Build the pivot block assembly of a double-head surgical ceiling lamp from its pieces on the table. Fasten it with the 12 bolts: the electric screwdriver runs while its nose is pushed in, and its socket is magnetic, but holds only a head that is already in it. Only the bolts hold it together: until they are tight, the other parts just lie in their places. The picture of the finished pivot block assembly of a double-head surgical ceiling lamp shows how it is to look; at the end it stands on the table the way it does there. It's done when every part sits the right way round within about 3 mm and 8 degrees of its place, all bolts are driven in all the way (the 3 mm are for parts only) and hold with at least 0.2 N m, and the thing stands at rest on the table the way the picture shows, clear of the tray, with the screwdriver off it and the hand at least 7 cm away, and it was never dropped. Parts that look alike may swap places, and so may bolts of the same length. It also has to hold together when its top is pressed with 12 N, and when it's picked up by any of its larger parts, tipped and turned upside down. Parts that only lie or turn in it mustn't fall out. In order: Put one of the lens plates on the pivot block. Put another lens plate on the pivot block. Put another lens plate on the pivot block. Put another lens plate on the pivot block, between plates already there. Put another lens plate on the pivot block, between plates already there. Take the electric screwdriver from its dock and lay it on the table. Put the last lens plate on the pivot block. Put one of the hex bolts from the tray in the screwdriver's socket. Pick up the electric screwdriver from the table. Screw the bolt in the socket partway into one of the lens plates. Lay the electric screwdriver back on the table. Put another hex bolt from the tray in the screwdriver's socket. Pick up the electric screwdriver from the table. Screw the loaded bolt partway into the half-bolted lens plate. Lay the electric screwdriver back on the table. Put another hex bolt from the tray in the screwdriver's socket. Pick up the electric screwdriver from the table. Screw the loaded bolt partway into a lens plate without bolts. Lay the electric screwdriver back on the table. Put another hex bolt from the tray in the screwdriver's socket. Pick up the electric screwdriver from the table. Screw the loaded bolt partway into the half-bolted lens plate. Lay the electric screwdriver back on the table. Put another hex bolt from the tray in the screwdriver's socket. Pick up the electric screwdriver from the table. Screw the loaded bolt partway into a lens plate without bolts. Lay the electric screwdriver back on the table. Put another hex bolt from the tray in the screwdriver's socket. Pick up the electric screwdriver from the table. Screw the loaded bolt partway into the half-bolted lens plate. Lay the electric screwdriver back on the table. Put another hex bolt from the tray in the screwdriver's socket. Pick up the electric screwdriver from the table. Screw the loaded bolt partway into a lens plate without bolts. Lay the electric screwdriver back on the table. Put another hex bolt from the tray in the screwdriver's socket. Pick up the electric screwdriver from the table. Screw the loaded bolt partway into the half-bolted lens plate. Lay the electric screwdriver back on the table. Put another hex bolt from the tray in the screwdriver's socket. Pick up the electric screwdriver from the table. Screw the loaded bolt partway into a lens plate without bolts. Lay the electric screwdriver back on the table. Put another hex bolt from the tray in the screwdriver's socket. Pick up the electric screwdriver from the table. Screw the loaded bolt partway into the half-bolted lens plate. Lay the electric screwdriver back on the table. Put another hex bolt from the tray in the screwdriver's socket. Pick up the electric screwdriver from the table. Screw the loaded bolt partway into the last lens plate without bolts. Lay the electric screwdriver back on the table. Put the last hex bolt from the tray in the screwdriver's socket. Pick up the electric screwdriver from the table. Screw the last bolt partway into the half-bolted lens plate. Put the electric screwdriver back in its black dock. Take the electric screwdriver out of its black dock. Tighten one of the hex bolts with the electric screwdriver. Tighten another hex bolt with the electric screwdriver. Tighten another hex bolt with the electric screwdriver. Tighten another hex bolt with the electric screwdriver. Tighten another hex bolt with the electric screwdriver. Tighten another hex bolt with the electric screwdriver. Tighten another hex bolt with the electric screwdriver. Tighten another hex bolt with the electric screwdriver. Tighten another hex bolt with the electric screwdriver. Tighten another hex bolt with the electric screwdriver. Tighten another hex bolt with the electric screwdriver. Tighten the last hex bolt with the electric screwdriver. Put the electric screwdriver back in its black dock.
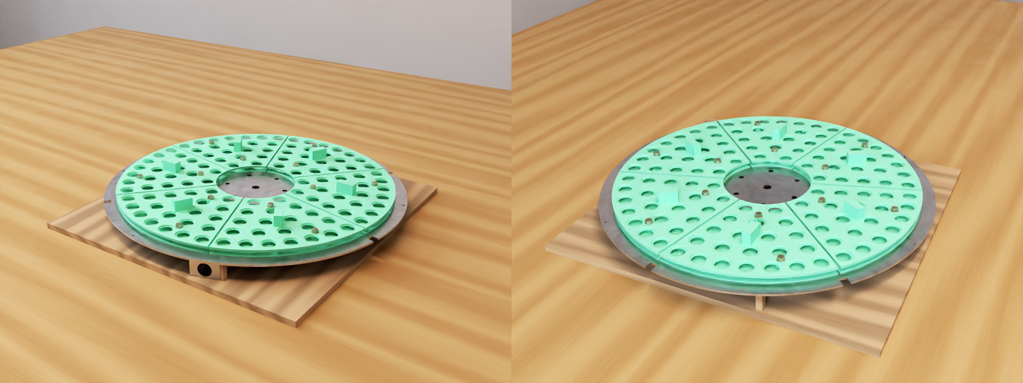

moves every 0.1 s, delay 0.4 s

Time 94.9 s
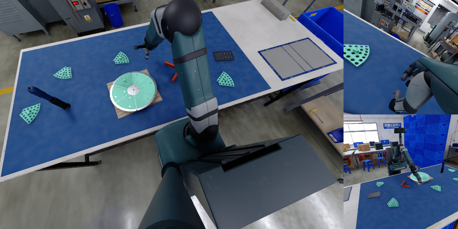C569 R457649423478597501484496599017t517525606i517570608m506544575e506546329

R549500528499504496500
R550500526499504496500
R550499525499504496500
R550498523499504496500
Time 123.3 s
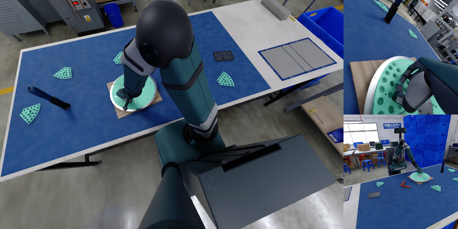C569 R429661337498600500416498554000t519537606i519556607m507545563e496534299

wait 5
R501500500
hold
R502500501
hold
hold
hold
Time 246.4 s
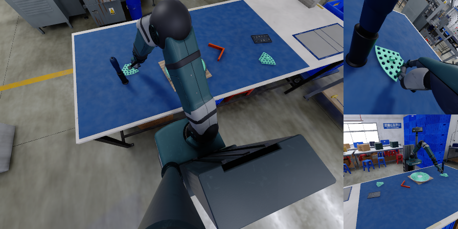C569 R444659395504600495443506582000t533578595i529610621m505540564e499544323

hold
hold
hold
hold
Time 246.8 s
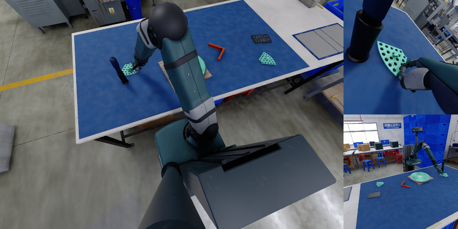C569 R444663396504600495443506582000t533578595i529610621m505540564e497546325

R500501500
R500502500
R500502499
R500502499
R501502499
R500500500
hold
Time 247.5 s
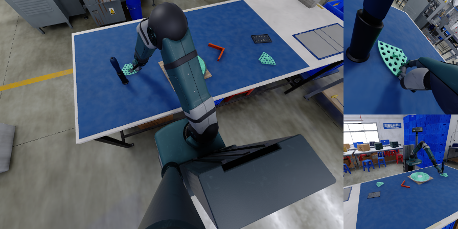C569 R444664396504600495443506582000t533578595i529610621m505540564e497547326

Ri499499500
R501500500
hold
Ri500499500
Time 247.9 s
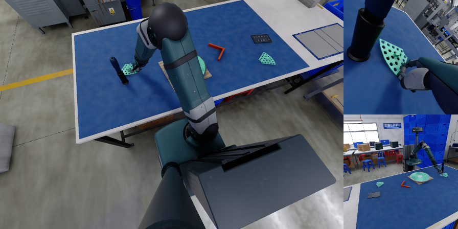C569 R444664395503600496443505582000t533578595i529611621m505540564e497547326

hold
R501500501
R503499504500501500500
R505499507500502501500i500501500
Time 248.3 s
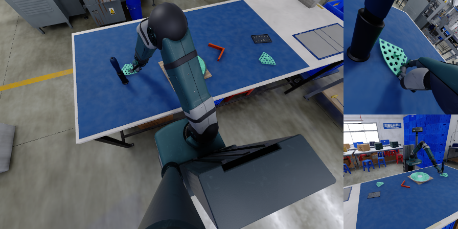C569 R444664395503600495443506582000t533578595i528610621m505540564e497547325

R507499509500503501500
R509500511500503500500
R510500513500503500500
R510500514500503500500
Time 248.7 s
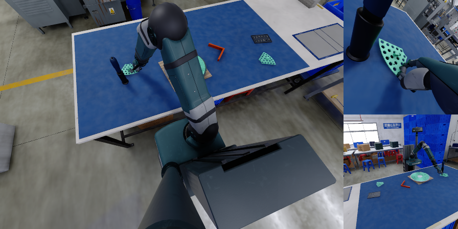C569 R444664396503600495443506582000t533578595i529609621m505540564e497547326

R510500513500502500500
R510500512500502500500
R510500511500503500500
R510500511
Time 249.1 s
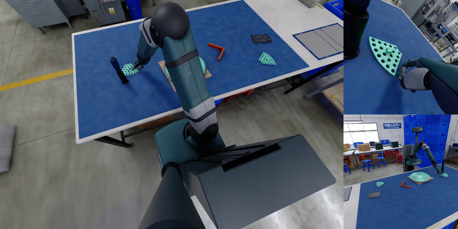C569 R448664400503600495447505584000t533578595i529610621m505540564e499547327

R509500512500502500500
R509499512500502500500
R508496509500502500500
R505492505
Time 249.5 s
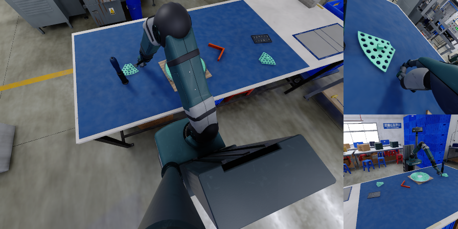C569 R452664405503600495450505586000t533578595i529610621m505540564e500548330

R502488502
R497484501501500501500
R490479501503499502500
R482478500503497502500
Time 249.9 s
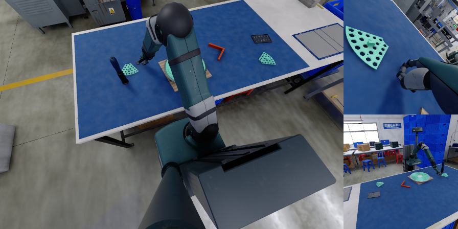C569 R455663410503600495453506588000t533578595i529610621m505540564e502549331

R475480499503496501500
R470485499502495501500
R469492500501495501500
R471497500500496500500
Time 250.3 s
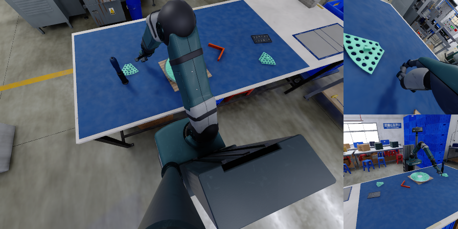C569 R453655411501600498452502588000t533578595i529610621m505540564e502546328

R477499500500497500500
R485500499500498500500
R493499500
hold
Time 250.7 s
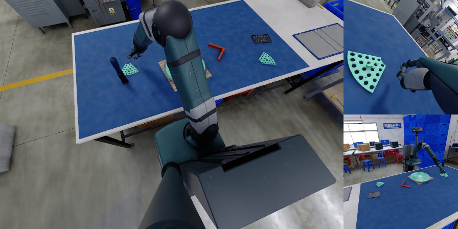C569 R442650411500600500447500585000t533578595i529610621m505540564e499547327

R499500500
hold
hold
hold
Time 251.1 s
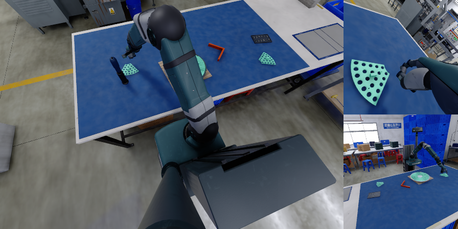C569 R436650411500600500444500583000t533578595i529610621m505540564e496549328

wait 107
R499500497501498499500
R497501491502494497500
R494503484503489494500
R492505479504484492500
R491507477505482491500
R491510478504484492500
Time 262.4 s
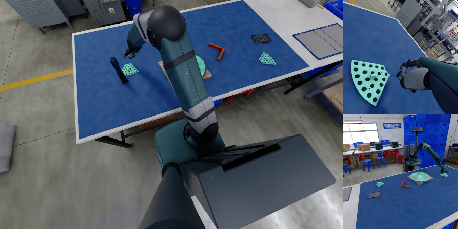C569 R435650410500600500443500582000t533578595i529610621m505540564e496549328

R493513483503488494500
R496517491
R499518497500498499500
R499517499
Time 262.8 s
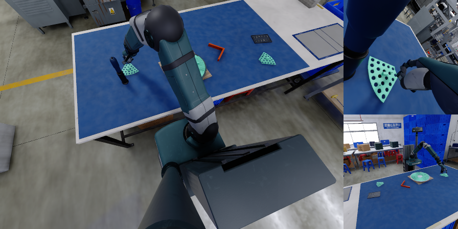C569 R433652403510599507427502569000t533578595i529610621m505540564e495547325

R501513499
R505507499
R510502499500501500500
R515500498500502500500
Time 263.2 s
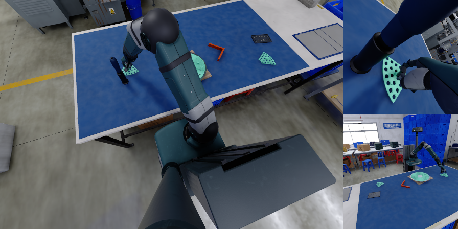C569 R431658399514598511420505560000t533578595i529610621m505540564e492549325

R519500498500503500500
R521500498500503500500
R521500498500503500500
R519500498
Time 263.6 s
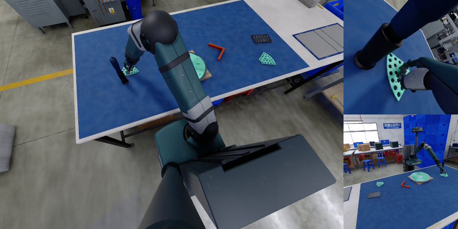C569 R433662398515598511421505561000t533578595i529610621m505540564e492550326

R518500498500502500500
R517500498500502500500
R517499498500503500500
R513496499
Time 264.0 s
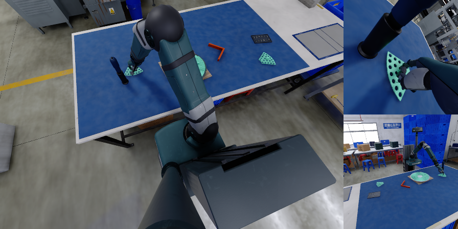C569 R441662397515598510423505564000t533578595i529610621m505540564e496547325

R508492499499502500500
R502487500499503501500
R499484502498506504500
R497481504497512507500
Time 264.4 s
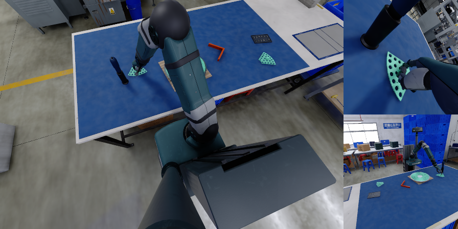C569 R448662396515598510425505566000t533578595i529610621m505540564e499545324

R495482507495515510500
R488484511495514510500
R483489512496510507500
R483495511
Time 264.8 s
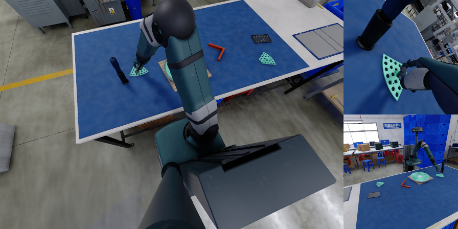C569 R449657396513599508429504570000t533578595i529610621m505540564e501542322

R487499507
R493501503
hold
R500500500501500500500
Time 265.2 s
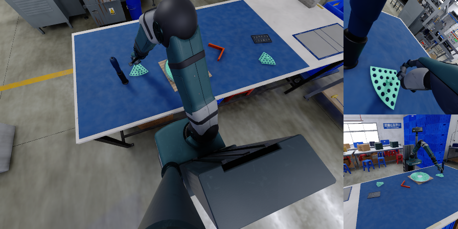C569 R444651400501600500443501582000t533578595i529610621m505540564e501542321

hold
hold
R500500500500500500500
Rt500498503i499499501
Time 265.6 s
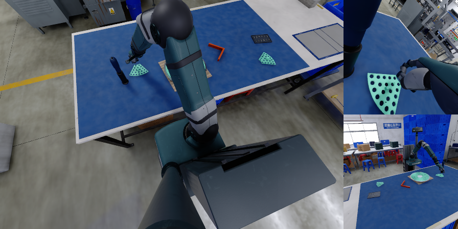C569 R441651402500600500443501582000t533578595i529610621m505540564e500543323

Rt499483517i496498501m500500502
Rt493458530i491497502m501501505
Rt487430528i491496502m501501507
Rt486432516i492497502m501503509
Rt488449501i495498501
Rt493471495m500502504
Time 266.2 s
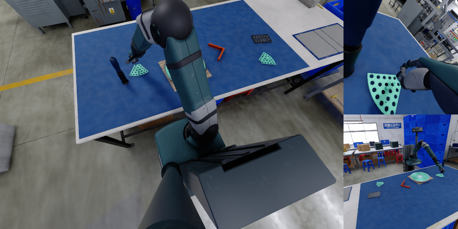C569 R441651402500600500443500582000t533575599i527610622m505540564e500543323

Rt496486496i498499500
hold
hold
hold
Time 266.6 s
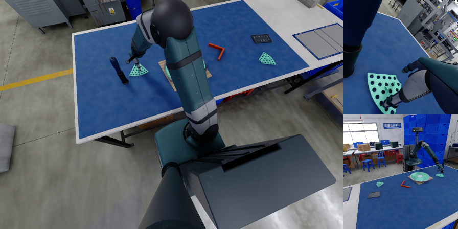C569 R441651402500600500443500582058t519502627i517607624m507543573e500543323

hold
hold
hold
hold
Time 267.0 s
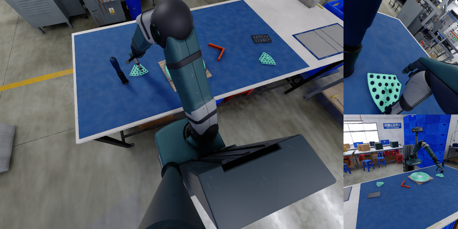C569 R441651402500600500443500582072t515488623i515606624m506543574e500543323

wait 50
R500500501500502502500t500515502i500485502
R499502501499508506500t500517499i500482498
R499505502498513511500t500516497i500484496
R499507502497517514500t500511491i500487485
R499509502496519517500t501512484i501489485
R499510502496520518500t501510486i501490488
R499510502496519518500t501511490i501491495
R499510502496518519500t499501499i500501500
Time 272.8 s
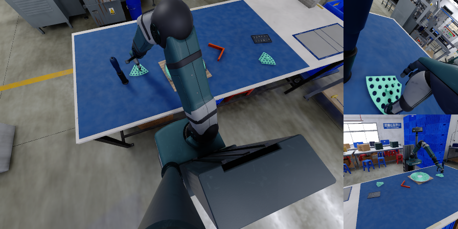C569 R440652402492600499452497588046t515504623i515588623m506543574e500544323

R499510502496518519500t500508498i501494498m500500498
R499511503495517519500t501513497i502489496m500500497
R499509503496515517500t502518494i503483493m500500497
R499507502497511513500t502514495i502487495m500500497
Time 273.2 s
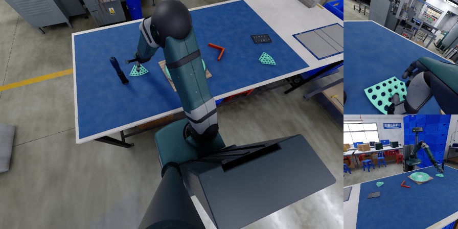C569 R439655403467594499480494598027t516517607i516575608m506543574e499545325

R499504501498507509500t500494502i499507504m500500502
Ri498511505
Ri498511505m500500502
Ri499504501m500500502
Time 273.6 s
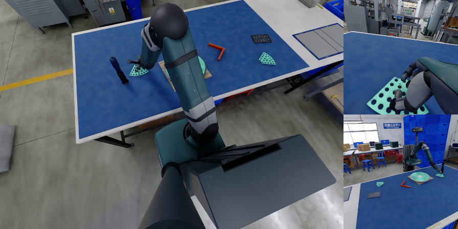C569 R437659404444582505505498600009t517529605i518564604m506543572e498548328

hold
hold
hold
hold
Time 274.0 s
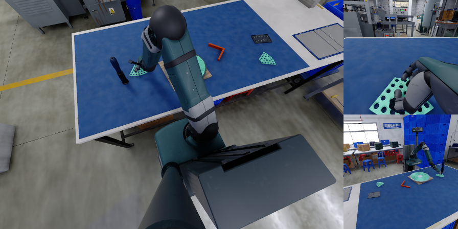C569 R437660404437578507512500599016t517525606i517569607m506543573e497549329

R500502499
R501507499
R501512499
R500512499
R500510499
R500509500
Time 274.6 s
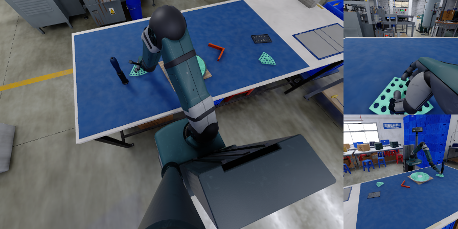C569 R437660404438578507511500599018t517524607i517570608m507543575e497549329

R501508500
hold
hold
R500500500
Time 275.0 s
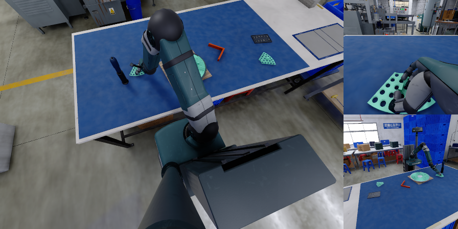C569 R437665404438578507511500599018t517524607i517570608m507543575e495552331

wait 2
Rt500504500i500496500
Rt501505500i501495500
hold
Rt500503500i500495500
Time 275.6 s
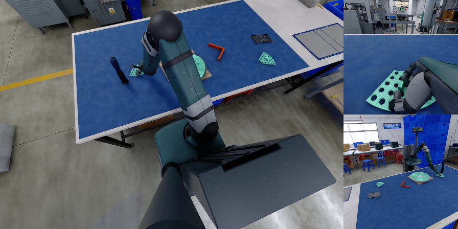C569 R437667404438578507511500599018t517524607i517570608m507543575e495553332

Ri500495500
Rt500501500
Rt500502500
Rt500503500
Rt500500499i500498499
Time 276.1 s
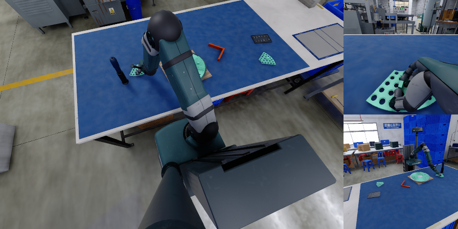C569 R437667404438578507511500599011t518528607i518565608m507543575e495553332

Rt501506497i502492497m500500498
Rt501511494i502488493m500500497
Ri502489494m500500497
Rt501511495i502489495m500500497
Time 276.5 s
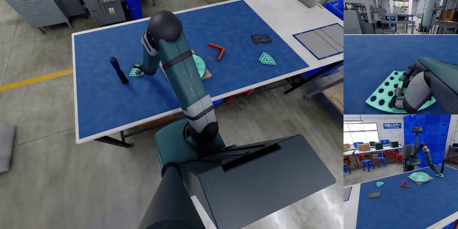C569 R437667404438578507511500599007t517531607i518562608m507543575e495553332

Rt501509496i502491496m500500497
Rt500507497i501492497m500500497
Rt500505497i501494497m500500497
Rt500503498i501495498m500500497
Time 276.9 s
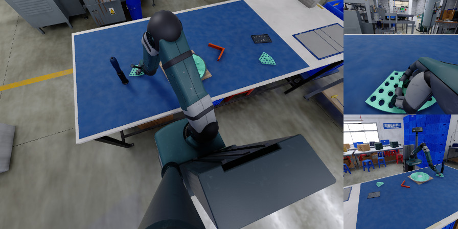C569 R437667404438578507511500599005t518531606i518560607m507543572e495553332

Rt500502499i501496499m500500497
Rt499500499i500497499
R500500500499498497500i500498499m500501500
R500500500499495493500m500501502
R500500500500493490500m500500503
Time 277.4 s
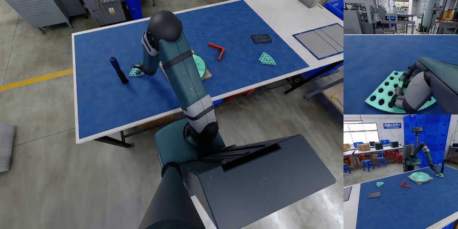C569 R437667404438578507511500599005t518532606i518560608m507543568e495553332

R500500500500492489500i500497499
R500500500500491489500t500502499i500496498m500500501
R500500500500491489500t500503499m500500498
R499500500500490489500i501496498
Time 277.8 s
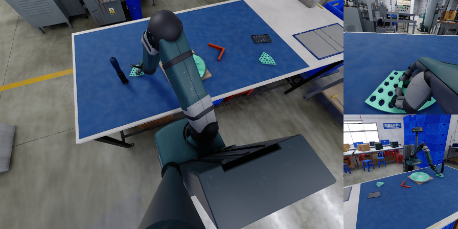C569 R437667404441581505509500600006t517531606i518560608m507544567e495553332

R499500501501490489500m500500497
R499500501502490490500t500502499m500501498
R500499500502490491500i500497499
R499500500502489491500t499501499
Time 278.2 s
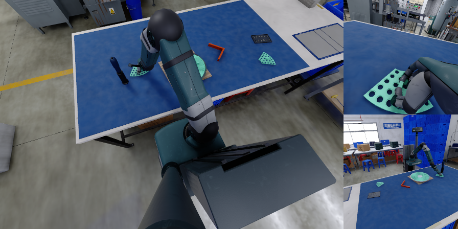C569 R438667404455589498496500600006t518531606i518560608m507544568e495552331

R499500500502489490500m500500501
R499500500502489491500m500499502
R500500500503489491500
R500500500504488492500m500500502
